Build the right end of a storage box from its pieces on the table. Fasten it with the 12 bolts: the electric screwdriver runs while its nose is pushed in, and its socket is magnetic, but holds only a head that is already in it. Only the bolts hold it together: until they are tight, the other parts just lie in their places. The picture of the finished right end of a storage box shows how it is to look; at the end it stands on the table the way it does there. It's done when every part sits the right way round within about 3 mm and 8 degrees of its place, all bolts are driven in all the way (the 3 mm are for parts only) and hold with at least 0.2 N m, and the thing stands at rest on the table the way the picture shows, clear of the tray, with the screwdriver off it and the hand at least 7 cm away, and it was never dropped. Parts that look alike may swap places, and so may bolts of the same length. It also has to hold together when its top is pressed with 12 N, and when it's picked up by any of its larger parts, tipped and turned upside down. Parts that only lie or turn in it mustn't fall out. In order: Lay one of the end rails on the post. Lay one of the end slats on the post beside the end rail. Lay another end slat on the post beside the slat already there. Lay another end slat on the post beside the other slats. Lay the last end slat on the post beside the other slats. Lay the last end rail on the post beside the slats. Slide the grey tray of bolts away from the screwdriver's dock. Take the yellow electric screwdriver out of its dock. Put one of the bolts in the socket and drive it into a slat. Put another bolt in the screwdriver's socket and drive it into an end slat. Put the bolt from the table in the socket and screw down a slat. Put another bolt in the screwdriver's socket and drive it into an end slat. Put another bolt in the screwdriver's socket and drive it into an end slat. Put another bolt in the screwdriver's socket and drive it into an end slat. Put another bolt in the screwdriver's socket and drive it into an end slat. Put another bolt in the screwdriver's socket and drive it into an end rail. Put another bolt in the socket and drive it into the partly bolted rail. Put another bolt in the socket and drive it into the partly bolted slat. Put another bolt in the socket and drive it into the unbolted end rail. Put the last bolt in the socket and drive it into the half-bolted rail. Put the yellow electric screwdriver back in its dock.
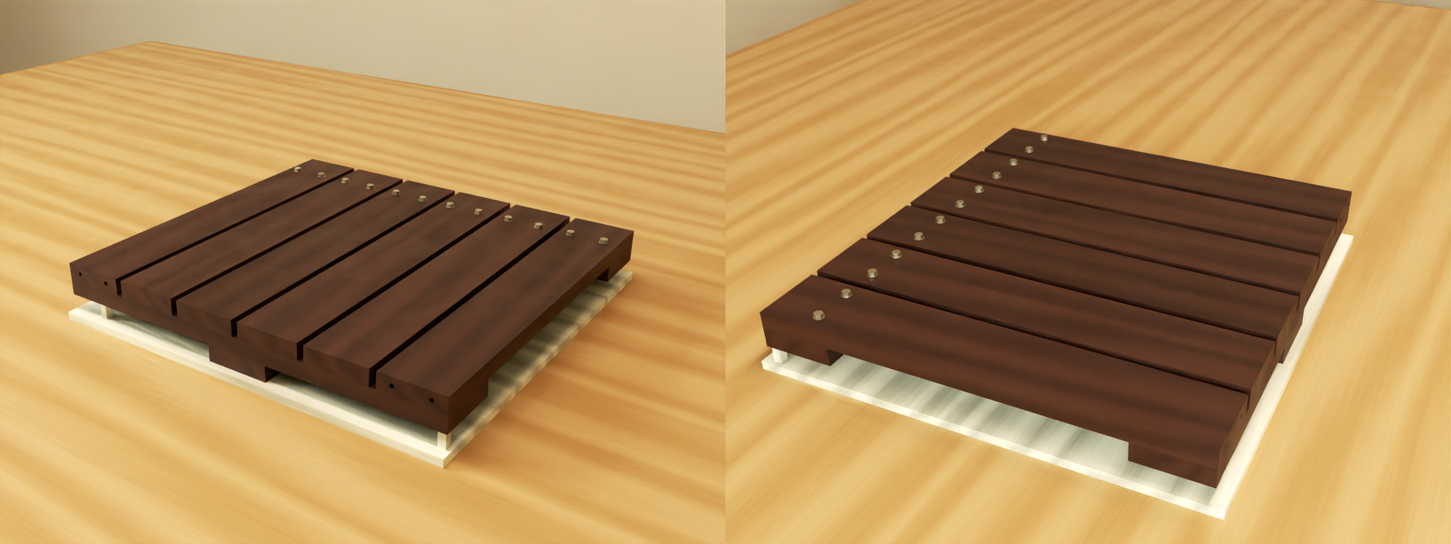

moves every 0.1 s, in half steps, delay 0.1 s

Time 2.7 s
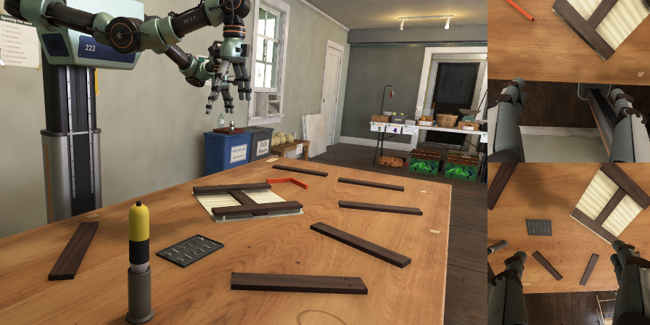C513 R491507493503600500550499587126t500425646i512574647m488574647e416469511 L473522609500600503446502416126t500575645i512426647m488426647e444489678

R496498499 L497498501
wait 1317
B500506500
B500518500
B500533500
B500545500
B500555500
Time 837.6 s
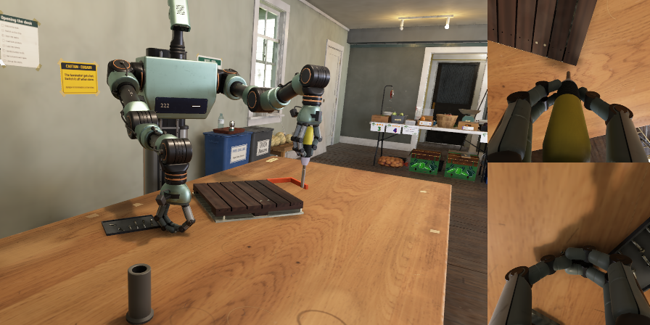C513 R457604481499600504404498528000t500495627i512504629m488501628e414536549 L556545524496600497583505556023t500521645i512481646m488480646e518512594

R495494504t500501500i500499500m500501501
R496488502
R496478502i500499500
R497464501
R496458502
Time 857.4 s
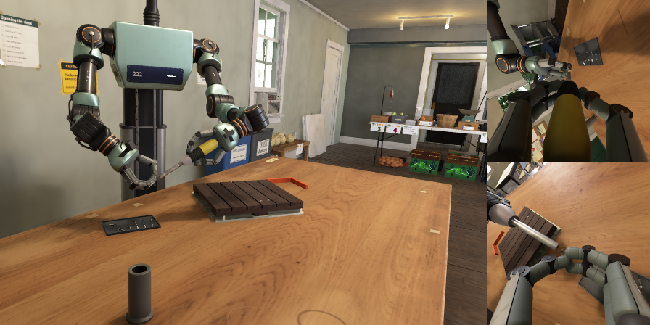C513 R440571494574567502464543417000t500496629i512503630m488503630e360536564 L470552505421546459556582486023t500521645i512482646m488480646e477520603

R502492504
hold
R502496504
hold
R502496504
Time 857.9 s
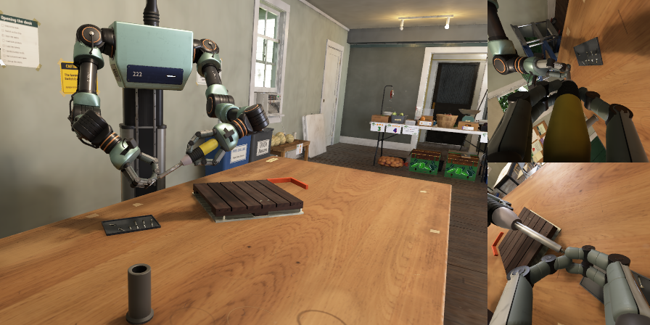C513 R440570494574567502464543417000t500496629i512503630m488503630e360536564 L470552505421546459556582486023t500521645i512482646m488480646e477520603

hold
R499500504
hold
R501500503
R501498503499498504500
R501496503502494508500
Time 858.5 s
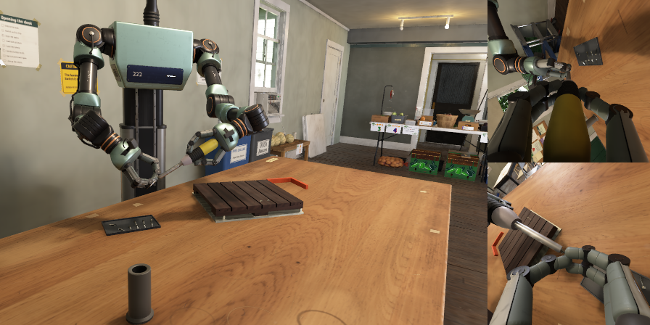C513 R441570494574567502464543417000t500496629i512503630m488503630e361536564 L470552505421546459556582486023t500521645i512482646m488480646e477520603

R501496503493500510500
R501496503482506509500
R498494503486502514500
R499492502498490521500
R500492500497492519500
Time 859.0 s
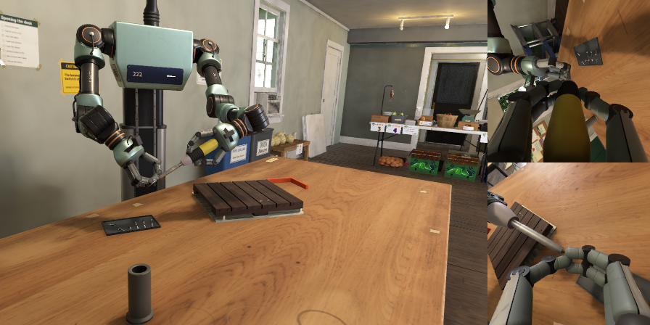C513 R440570494566575498460532414000t500496629i512503630m488503630e365536565 L470552505421546459556582486023t500521645i512482646m488480646e477520603

R500494500484502513500
R498494503484504509500
R498494503494500508500i500497498
R499494502
hold
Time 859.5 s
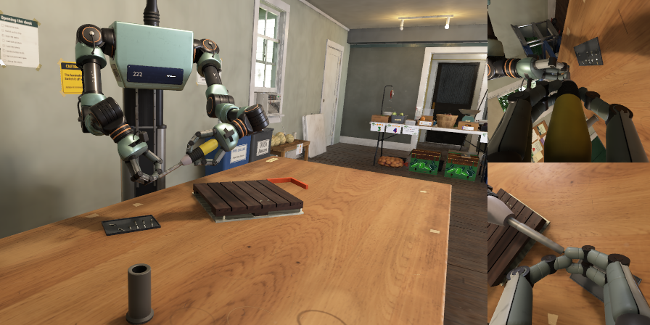C513 R440570494558581493458522412000t500496629i512503630m488503630e368536567 L470552505421546459556582486023t500521645i512482646m488480646e477520603

hold
hold
hold
hold
hold
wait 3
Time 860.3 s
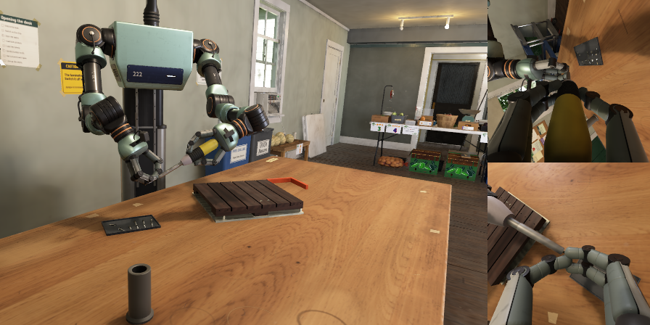C513 R440569494557582494458522412000t500496629i512503630m488503630e368536566 L470552505421546459556582486023t500521645i512482646m488480646e477520603

hold
hold
hold
hold
hold
hold
hold
hold
hold
hold
hold
hold
hold
hold
hold
Lm500517493
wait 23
R501500503
Rt500502498i500499498m500500499
R499498504t500496500i500505500m500505500
Rt500490501i500509500m500510500
Rt500489502i500510501m500510501
Rt500492501m500507501
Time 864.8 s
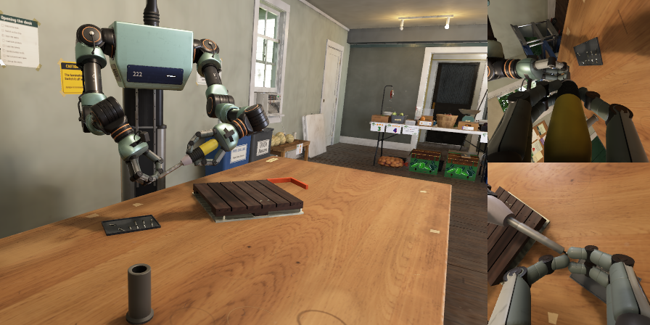C513 R441570494557582494458522412001t500490629i512508630m488508630e368536567 L470552505421546459556582486023t500521646i512482646m488480646e477520603

Rt500497500
Ri500501500
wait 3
R498496503
R496494502
R492488502 L502496504501500498500
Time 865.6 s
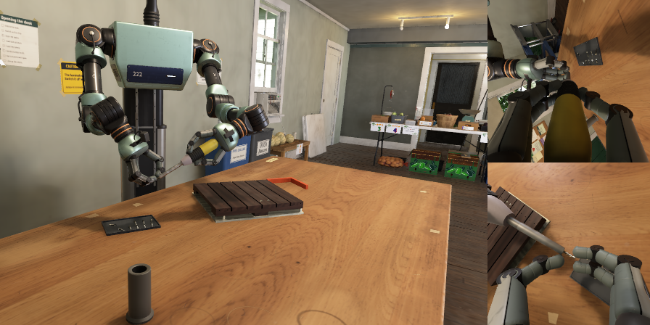C513 R440570494557582494458522412011t500485630i512514631m488513631e368536567 L470552505421546459556582486023t500521646i512482646m488480646e477520603

R486480503 L507496507504498498500
R479478503495492504500 L528496516510496492500
R474480502490484508500t500503500i500497500m500497500 L550496526518492488500
R477498499478468514500t500503499i500498499m500498499 L570492532524488482500
R479518496467452521500t500506497i500495498m500495498 L581492537529486478500
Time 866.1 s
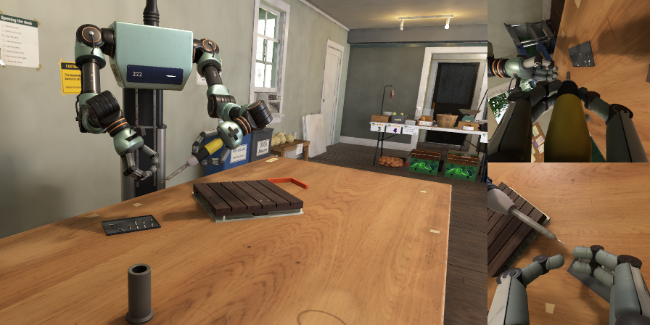C513 R435566494554584494465516408009t500486630i512513631m488512631e366536565 L478552508427556461562579496023t500521646i512482646m488480646e480521604

R483532493463440526500t500509495i500493496m500493496 L589492540530484477500
R483538489461434529500t500507496m500494497 L594490543531480475500
R485542490466430530500t500497502i500501501m500502501 L594490543529480474500
R484542492468430529500i500504503m500504503 L592490542529480474500m500517494
R482542491470428531500 L589492540528478473500
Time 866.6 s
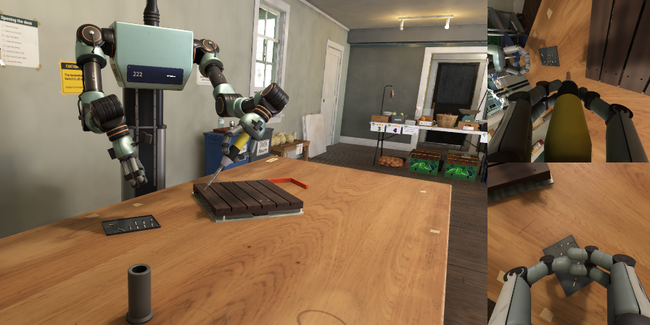C513 R430576491537593492522483404000t500492627i512507628m488507628e371534563 L502551519447579469575560527023t500521646i512482646m488480646e489518606

R481544489473426530500 L585492538525478473500
R483542489477424531500 L578494535522480474500
R483540489481426528500 L570498532521482476500
R487532491484440523500 L549506523515486481500
R489520495490462515500 L524516514508490488500
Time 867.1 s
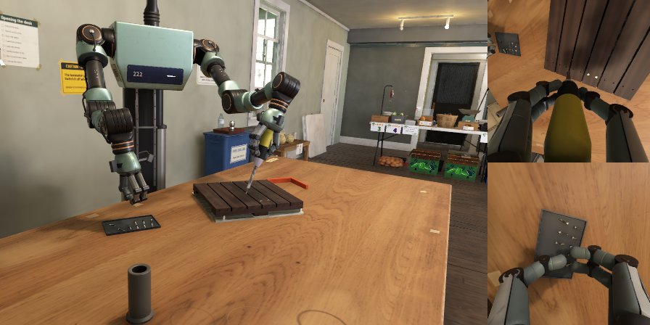C513 R425587488519598490577479440005t500488629i512510631m488510630e376531561 L523550528470593479579536550023t500521645i512482646m488480646e493514606

R494508498494480508500 L507518507
L496512502
L496504499
hold
hold
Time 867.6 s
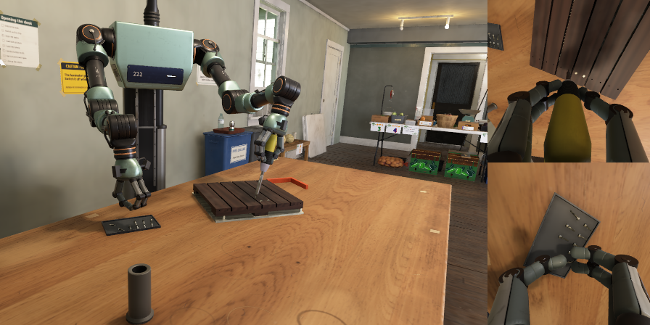C513 R424590487513598489588483456005t500488629i512511631m488510630e377530560 L526554529476595481578530555023t500521645i512482646m488480646e493515606

hold
hold
hold
hold
hold
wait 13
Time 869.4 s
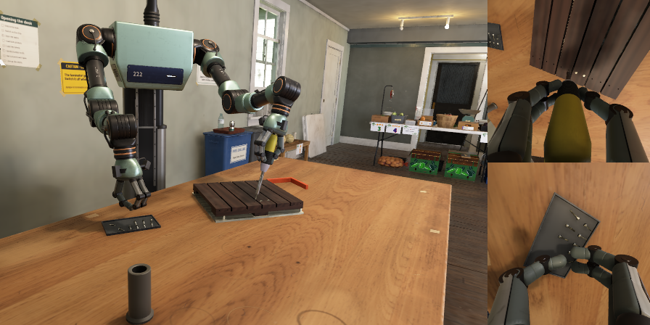C513 R424590487513598489588483456005t500488629i512511631m488510630e377530560 L526554529476595481578530555023t500521645i512482646m488480646e493515606

hold
hold
hold
hold
hold
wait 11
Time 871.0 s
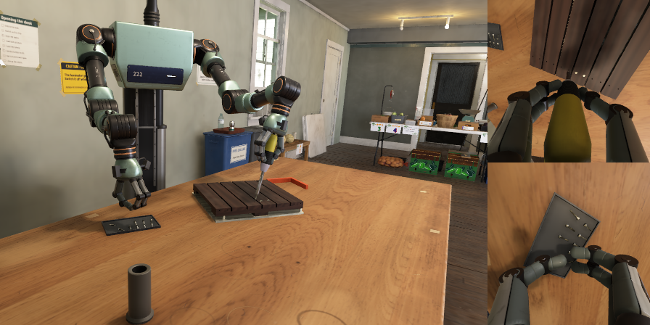C513 R424590487513598489588483456005t500488629i512511631m488510630e377530560 L526554529476595481578530555023t500521645i512482646m488480646e493515606

hold
hold
hold
hold
hold
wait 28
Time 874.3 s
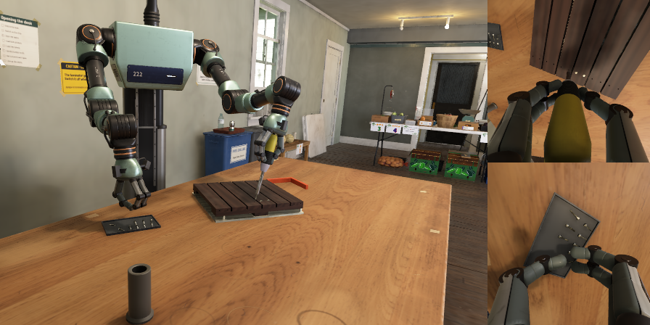C513 R424590487513598489588483456005t500488629i512511631m488510630e377530560 L526554529476595481578530555023t500521645i512482646m488480646e493515606

hold
hold
hold
hold
hold
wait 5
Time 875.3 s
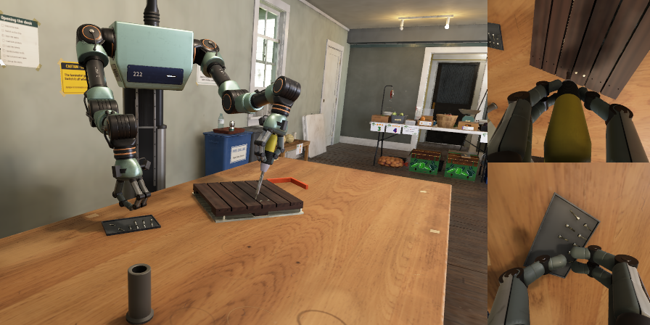C513 R424590487513598489588483456005t500488629i512511631m488510630e377530560 L526554529476595481578530555023t500521645i512482646m488480646e493515606

hold
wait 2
R499508504501496503500 L495498504
R501524506504492505500 L491502503501502498500
R504538508504490508500 L491504503
R503542509504492508500 L494504501
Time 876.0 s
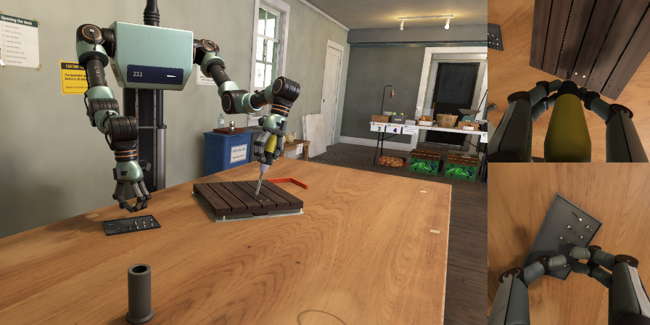C513 R424594487511599491590486459005t500488629i512511631m488510630e379528559 L525555529476595482579530554023t500521645i512482646m488480646e492516606

R502536508503494507500 L496502502
R499524504 L498500503
R498516503
R498512503t500502500i500498500m500499500 L501498503
R499508502t500505500i500495500m500495500 L502496504
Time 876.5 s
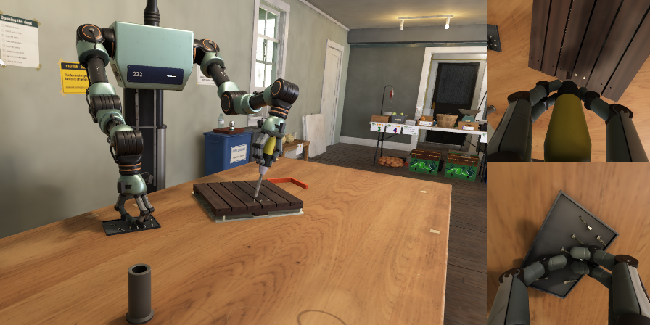C513 R425602488508599493592490462005t500488629i512511631m488510630e381525557 L525556529476596482579530554023t500521645i512482646m488480646e492516606

L504496505
R499502502t500504501i500495500m500495500 L503496507501500498500
Rt500499501i500499500m500499500
Rt500504498i500496498m500496498 L494496498506500494500
Rt500509494i500492495m500492495 L486496493508500491500
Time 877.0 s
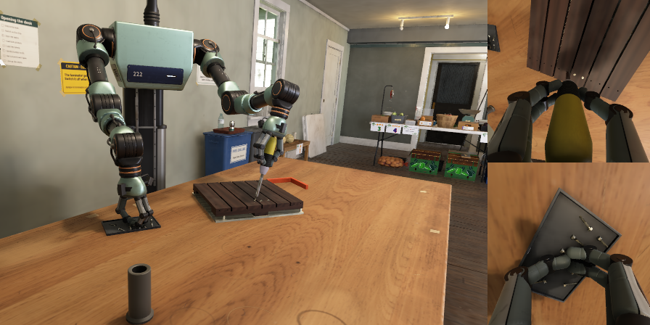C513 R425603488508599493592490462000t500494629i512505631m488505631e381525556 L526557530477596482579529554023t500521645i512482646m488480646e492516606

Rt500511493i500490494m500490494 L479494488511500488500
Rt500508495i500493496m500494496 L477492487510500485500
Rt500505497i500495498m500497498 L476494486512500486500
Rt500503498i500497499m500499499 L476496486512500486500
R497494505t500501500i500499501m500501501 L480496487511500488500
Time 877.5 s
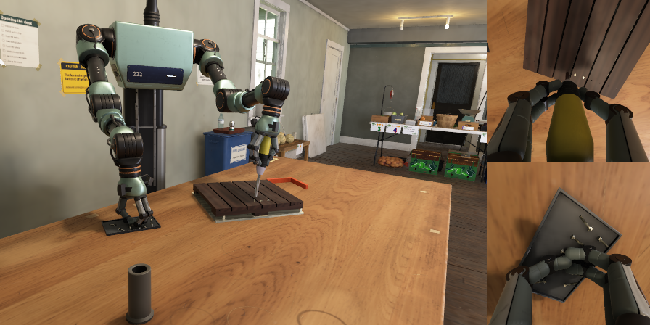C513 R425603488508599493592490462000t500495628i512504629m488502629e381525556 L520556526488599492581514557023t500521646i512482646m488480646e485513599

R497486505 L482494488509500487500i500514495
R498474503 L486494493507500490500
R501462503t500502499i500497499m500498499 L489494495504502493500
R501456503
R501452503t500503498 L498496503500500500500
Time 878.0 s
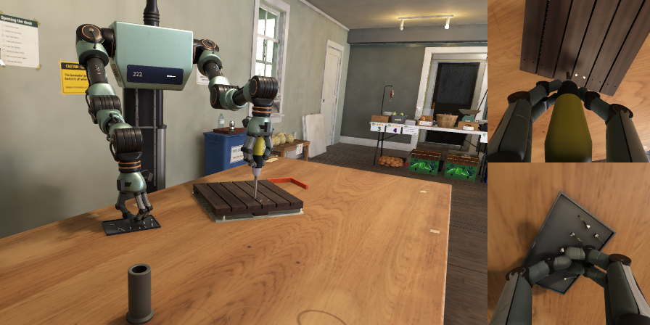C513 R425598488508599493592490462000t500495629i512504630m488503630e381527558 L517556523497600499582503556023t500521645i512482646m488480646e481510596

R499464502m500497499 L498496503
R498484503i500496498
Rt500504497m500497498
hold
R499496502m500497498
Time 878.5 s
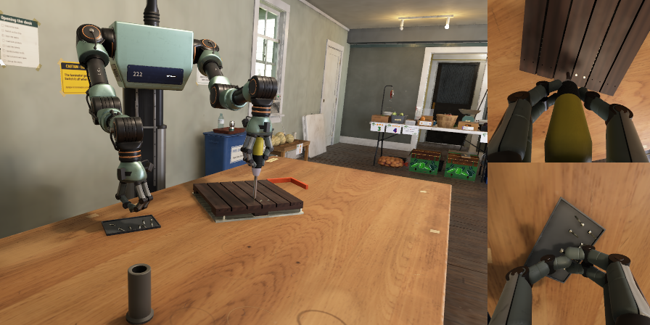C513 R425592488508599493592490462000t500495629i512503630m488503630e380527559 L517556523496600499582504557023t500521645i512482646m488480646e481510596

Rt500505497
Ri500495498m500496498
Ri500495497
hold
Ri500496498
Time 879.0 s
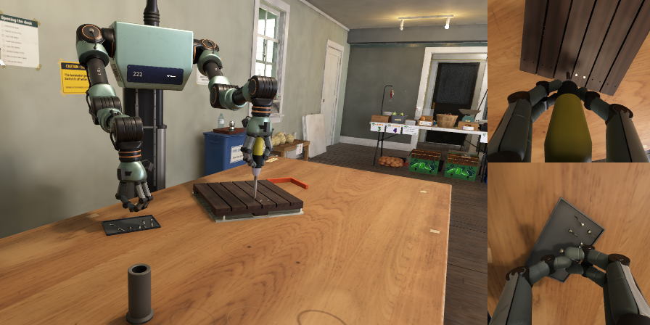C513 R425592488508599493592490462000t500495629i512503630m488502630e380527559 L517556523496600499582504557023t500521645i512482646m488480646e481510596

Rm500497498
Ri500496497
Rt500506496
Ri500495497
Rm500496498
Rt500507496
Rm500496497
Rt500506496
Rt500504497i500496498m500498498
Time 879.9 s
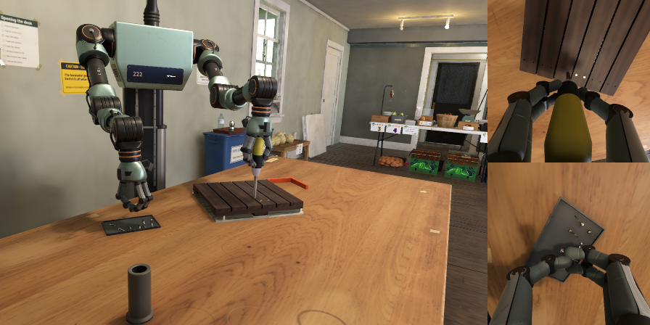C513 R425592488508599493592490462000t500496629i512503630m488502630e380527559 L517556523496600499582504557023t500521645i512482646m488480646e481510596

hold
Rt500505496m500497498
Ri500495497
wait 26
Lt500480492i500512496m500515495
Lt500484494i500509497m500511496
L499498502502500501500t500488496i500507498m500509497
L499500502t500490497i500505499m500508498
L499500504t500492497i500504499m500507498
L499498504t500493498m500506498
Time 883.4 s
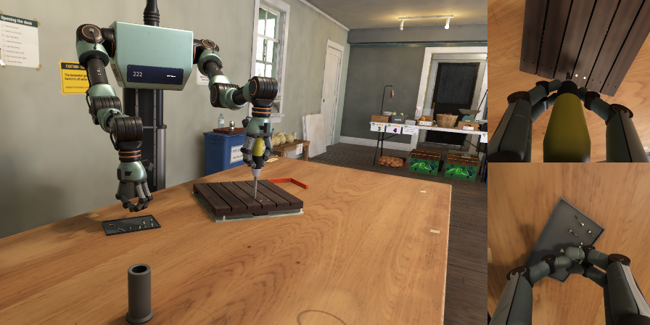C513 R425592488508599493592490462000t500496629i512503630m488502630e380527559 L517556523496600500582504557024t500522646i512481647m488479646e481509595

L498498503i500504499m500506498
L499498502t500494498i500503499m500505498
L498500503
Lt500495498
L498500503t500496499i500502499m500503499
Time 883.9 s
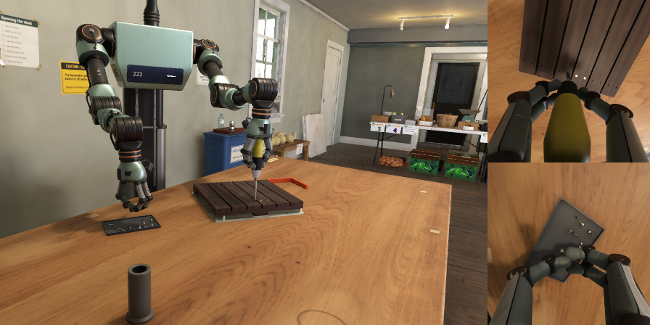C513 R425592488508599493592490462000t500496629i512503630m488502630e380527559 L517557523496600500582504557025t500522646i512481647m488479646e481510595

Lt500499500i500501500m500501500
Lt500501500i500499500m500499500
Li500499500m500499500
Li500499500
hold
hold
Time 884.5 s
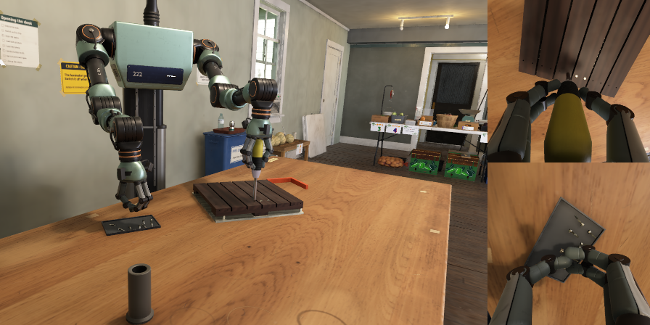C513 R425592488508599493592490462000t500496629i512503630m488502630e380527559 L517557523496600500582504557028t500524646i512479647m488477646e481510595

hold
hold
R499498502
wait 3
L499500502t500493498i500505499m500503500
L499506502t500484494i500512496m500510497
L501510503t500477490i500518493m500516495
L499510504m500516495
L498510503i500517494
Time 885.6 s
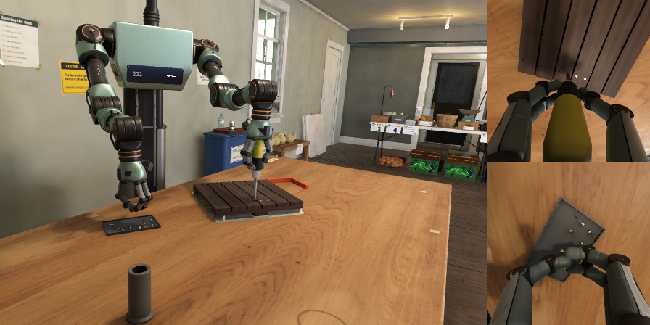C513 R425592488508599493592490462000t500496629i512503630m488502630e381527558 L517558523496600500582504557023t500521645i512482646m488479646e481509595

L498512503
L499512502
L501512503
L499514504
L499516504
